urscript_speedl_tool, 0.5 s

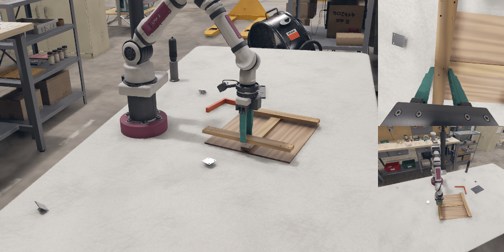R 158 601 1237, 0 100 0, 52 0 85, 34. Camera 1419, -1 41 91, 100 4 0

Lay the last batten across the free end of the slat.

speedl(in_tool([0.003, 0.025, 0.039, -0.01, 0.01, 0.00]), a=5)
rq_move(255)
